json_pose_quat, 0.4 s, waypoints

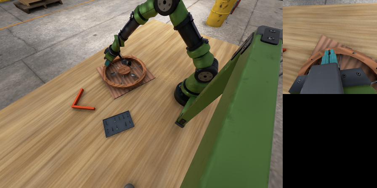R 566 135 53, 52 23 -82, 31 -95 -7, 6. Camera 23 444 534, 34 -44 -83, -79 -61 0
{"arm": {"position": [0.566, 0.135, 0.053], "rotation": [0.082, -0.944, -0.139, -0.288], "gripper": 0.006}}

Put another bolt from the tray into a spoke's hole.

{"arm": {"position": [0.566, 0.134, 0.052], "gripper": 0.021}}
